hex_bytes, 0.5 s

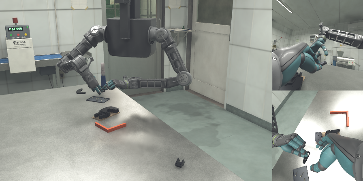R -257 543 1800, 18 66 73, 49 58 -65, 63, tips 15 8 125, 24 86 125, 6 86 125, -10 40 66. L -218 564 1843, -89 41 -16, 17 65 74, 0, tips 16 -39 124, 17 -55 125, 6 -45 63, -10 -43 56. Base. Camera 700, 0 30 95, 100 1 0

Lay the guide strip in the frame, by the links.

8817F58B07DB8427D7580800800800800800800800800800800800800800800800800800800FFF800800800800800800800800800800800800800800800
